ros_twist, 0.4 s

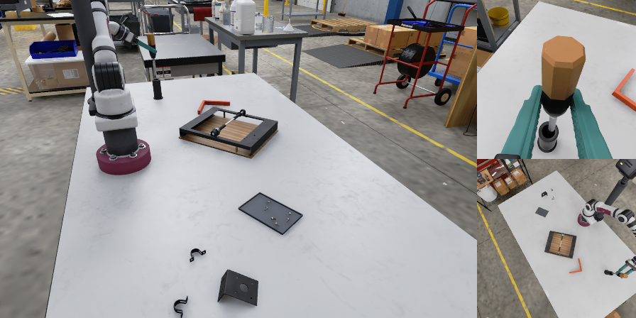R 180 574 235, 79 21 -57, 26 -97 1, 30. Camera 53 -998 575, 29 81 -52, 94 -33 1

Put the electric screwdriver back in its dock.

twist: {linear: {x: 0.000, y: 0.006, z: -0.017}, angular: {x: 0.00, y: 0.00, z: 0.00}}
gripper: {position: 0.000}
